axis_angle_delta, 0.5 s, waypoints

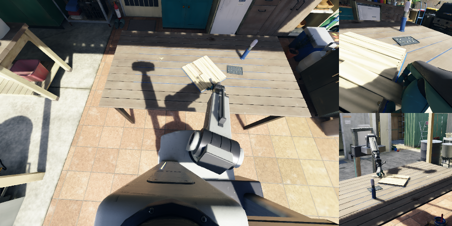R 612 -186 13, 35 30 -89, 55 -83 -7, 25, tips 16 17 107, 16 79 105, 6 36 86, -9 31 78, -18 32 70. Base. Camera 9 172 884, 36 1 -93, 3 -100 0

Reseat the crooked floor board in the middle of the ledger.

position: 0.0 0.0 -0.1; gripper: 1.7; thumb: 0.1 0.6 -0.3; index: 0.1 -0.7 0.0; middle: 0.0 0.0 0.0; ring: 0.0 0.0 -0.1; little: 0.0 0.0 0.0
base: 0.0 0.0 0.0
